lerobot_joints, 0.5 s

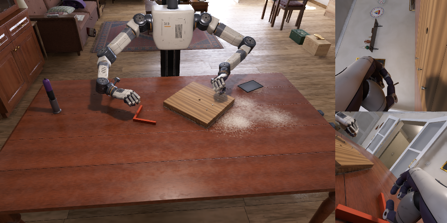R joints 54 44 -50 57 137 -57 -84, 684 -253 77, 29 55 -78, 37 69 62, 4, tips 18 33 106, 18 61 108, 7 44 74, -10 40 66, -21 39 60. L joints 46 59 -66 108 -32 -23 48, 651 230 105, 89 15 -44, -35 82 -45, 0, tips 18 -41 106, 19 -54 107, 6 -44 69, -10 -41 62, -21 -40 56. Torso joints 593. Base. Camera 1732 -163 856, -78 6 -62, 8 100 0
{"right_j1.pos": 53.7, "right_j2.pos": 44.1, "right_j3.pos": -50.0, "right_j4.pos": 57.4, "right_j5.pos": 136.9, "right_j6.pos": -57.4, "right_j7.pos": -84.0, "right_grip.pos": 5, "right_thumb_x.pos": 17.5, "right_thumb_y.pos": 33.2, "right_thumb_z.pos": 105.9, "right_index_x.pos": 17.9, "right_index_y.pos": 61.2, "right_index_z.pos": 107.7, "right_middle_x.pos": 6.6, "right_middle_y.pos": 44.0, "right_middle_z.pos": 74.3, "right_ring_x.pos": -9.7, "right_ring_y.pos": 40.4, "right_ring_z.pos": 65.5, "right_little_x.pos": -21.5, "right_little_y.pos": 39.3, "right_little_z.pos": 59.6, "left_j1.pos": 46.0, "left_j2.pos": 59.3, "left_j3.pos": -66.3, "left_j4.pos": 107.6, "left_j5.pos": -31.9, "left_j6.pos": -23.3, "left_j7.pos": 48.5, "left_grip.pos": 0, "left_thumb_x.pos": 17.8, "left_thumb_y.pos": -40.8, "left_thumb_z.pos": 105.8, "left_index_x.pos": 19.0, "left_index_y.pos": -53.8, "left_index_z.pos": 107.5, "left_middle_x.pos": 6.2, "left_middle_y.pos": -43.5, "left_middle_z.pos": 69.5, "left_ring_x.pos": -9.6, "left_ring_y.pos": -41.2, "left_ring_z.pos": 61.7, "left_little_x.pos": -20.9, "left_little_y.pos": -39.7, "left_little_z.pos": 55.8, "t1.pos": 592.8, "forward.pos": 0.0, "left.pos": 0.0, "turn_left.pos": 0.0}

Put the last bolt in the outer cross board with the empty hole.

{"right_j1.pos": 53.7, "right_j2.pos": 44.1, "right_j3.pos": -50.0, "right_j4.pos": 57.4, "right_j5.pos": 136.9, "right_j6.pos": -57.4, "right_j7.pos": -84.1, "right_grip.pos": 5, "right_thumb_x.pos": 17.5, "right_thumb_y.pos": 33.0, "right_thumb_z.pos": 106.0, "right_index_x.pos": 17.8, "right_index_y.pos": 61.2, "right_index_z.pos": 107.6, "right_middle_x.pos": 6.6, "right_middle_y.pos": 44.0, "right_middle_z.pos": 74.4, "right_ring_x.pos": -9.7, "right_ring_y.pos": 40.5, "right_ring_z.pos": 64.8, "right_little_x.pos": -21.4, "right_little_y.pos": 39.3, "right_little_z.pos": 59.7, "left_j1.pos": 59.6, "left_j2.pos": 53.9, "left_j3.pos": -75.9, "left_j4.pos": 94.8, "left_j5.pos": -31.0, "left_j6.pos": -0.4, "left_j7.pos": 40.5, "left_grip.pos": 0, "left_thumb_x.pos": 17.8, "left_thumb_y.pos": -41.5, "left_thumb_z.pos": 105.4, "left_index_x.pos": 19.5, "left_index_y.pos": -52.1, "left_index_z.pos": 106.2, "left_middle_x.pos": 6.1, "left_middle_y.pos": -43.6, "left_middle_z.pos": 69.7, "left_ring_x.pos": -9.7, "left_ring_y.pos": -41.3, "left_ring_z.pos": 61.1, "left_little_x.pos": -20.6, "left_little_y.pos": -39.8, "left_little_z.pos": 55.9, "t1.pos": 592.8, "forward.pos": 0.0, "left.pos": 0.1, "turn_left.pos": 0.0}
